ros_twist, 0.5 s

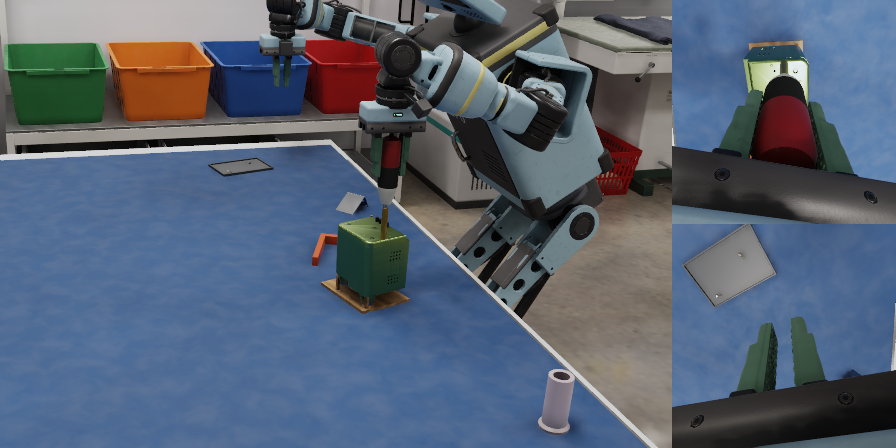R 498 -301 241, 0 -1 -100, -100 3 0, 14. L 535 526 280, 1 1 -100, 100 -2 1, 37. Base. Camera 1170 1995 807, -32 -87 -37, -94 33 5

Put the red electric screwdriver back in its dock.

right_twist: {linear: {x: 0.000, y: 0.000, z: 0.000}, angular: {x: 0.00, y: 0.00, z: 0.00}}
right_gripper: {position: 0.014}
left_twist: {linear: {x: 0.000, y: 0.000, z: 0.000}, angular: {x: 0.00, y: 0.00, z: 0.00}}
left_gripper: {position: 0.000}
cmd_vel: {linear: {x: 0.000, y: 0.000}, angular: {z: 0.000}}
